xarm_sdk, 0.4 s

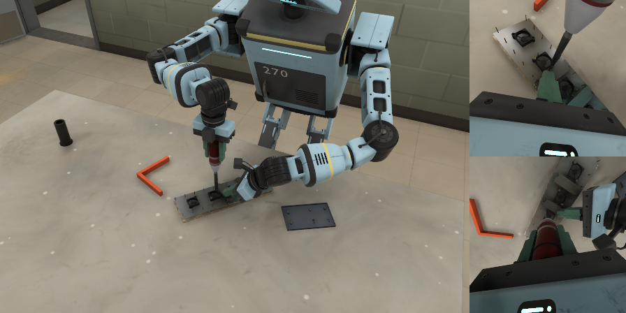R 550 -78 175, 1 0 -100, -1 100 0, 36. L 559 -35 43, 1 -74 -67, -100 -1 0, 0. Base. Camera 1352 357 921, -70 -32 -64, -42 91 0
right.set_servo_cartesian([550.2, -78.2, 174.7, -179.8, 0.5, -179.2])
right.set_gripper_position(280)
left.set_servo_cartesian([558.8, -35.1, 43.1, 180.0, -47.9, -89.3])
left.set_gripper_position(0)
base.move(0.0, 0.0, 0.0)

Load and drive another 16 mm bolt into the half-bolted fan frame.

right.set_servo_cartesian([550.3, -78.2, 170.9, -179.8, 0.1, -179.2])
right.set_gripper_position(206)
left.set_servo_cartesian([558.8, -35.1, 39.2, 179.8, -47.5, -89.1])
base.move(0.0, 0.1, 0.0)
